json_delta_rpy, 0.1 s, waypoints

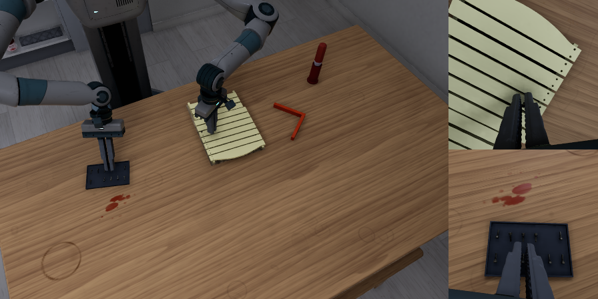R 587 -223 38, 45 -20 -87, -43 -90 -1, 8. L 611 159 59, 0 1 -100, 51 -86 -1, 6. Base. Camera 1363 -197 1133, -50 27 -82, 46 89 2

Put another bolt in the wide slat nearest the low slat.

{"right": {"position": {"x": -0.7, "y": -0.8, "z": -5.3}, "rotation": {"roll": -0.2, "pitch": 0.2, "yaw": -0.3}, "grip": 0.07}, "left": {"position": {"x": -0.3, "y": -0.2, "z": -0.4}, "rotation": {"roll": -0.4, "pitch": 0.0, "yaw": 0.4}, "grip": 0.03}, "base": {"forward": -0.1, "left": -0.5, "turn_left": 0.0}}
